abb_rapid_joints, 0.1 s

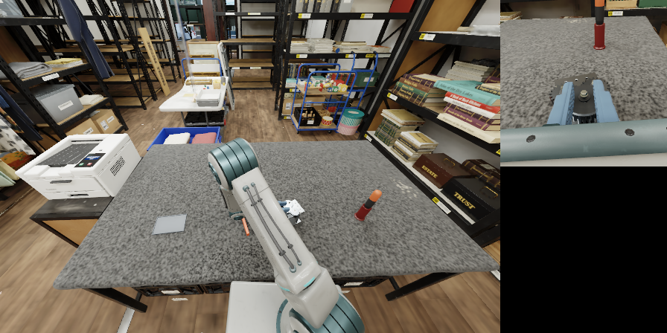R joints -41 48 -10 122 -66 73 -14, 461 7 134, 25 -94 -23, -97 -26 2, 23. Torso joints 506. Base. Camera 8 153 765, 75 2 -66, 3 -100 0
MoveAbsJ [-41.2,48.4,-10.4,121.8,-66.4,73.0,-13.9], vmax, fine, tool0;
g_MoveTo 22.6;
Set_torso [505.6];
Set_base [0.0,0.0,0.0];

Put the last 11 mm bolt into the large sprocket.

MoveAbsJ [-41.2,48.5,-10.4,121.8,-66.4,73.0,-13.8], vmax, fine, tool0;
g_MoveTo 20.2;
